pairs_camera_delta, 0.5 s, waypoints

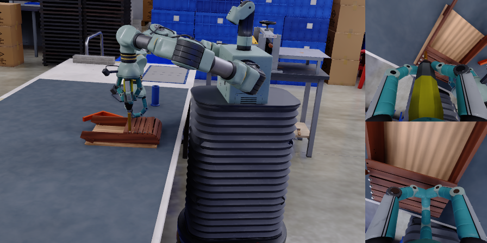R -206 -17 1776, -5 97 23, 26 -21 94, 0, tips 0 -6 132, 5 3 132, -6 3 131. L -208 -84 1608, -5 94 33, -86 -21 47, 27, tips 0 20 144, 10 -19 143, -22 2 144. Base. Camera 652, 5 -94 -33

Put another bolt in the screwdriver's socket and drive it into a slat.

R: position x=+0 y=+0 z=+0 rotation rx=-0.2 ry=+0.0 rz=-0.2 thumb thumb_x=+0 thumb_y=+7 thumb_z=-5 index index_x=-10 index_y=-5 index_z=-8 middle middle_x=+10 middle_y=-5 middle_z=-7 | L: position x=+1 y=-4 z=-1 rotation rx=+0.5 ry=+0.5 rz=+0.5 grip=-15 thumb thumb_x=+2 thumb_y=-19 thumb_z=-10 index index_x=-20 index_y=+24 index_z=-18 middle middle_x=+22 middle_y=+1 middle_z=-10 | base forward=+0 left=+0 turn_left=+0.0
